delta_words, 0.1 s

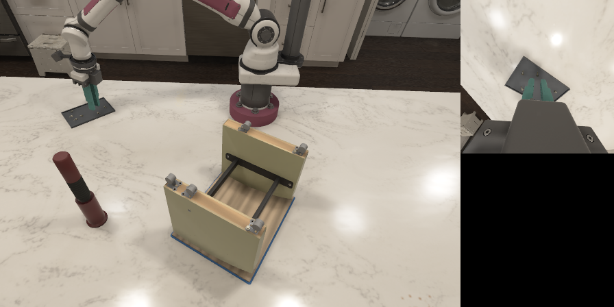R -428 569 756, -13 99 4, -32 0 -95, 13. Camera 610, 3 72 69, 100 -4 0

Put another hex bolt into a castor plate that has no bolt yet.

R down 6
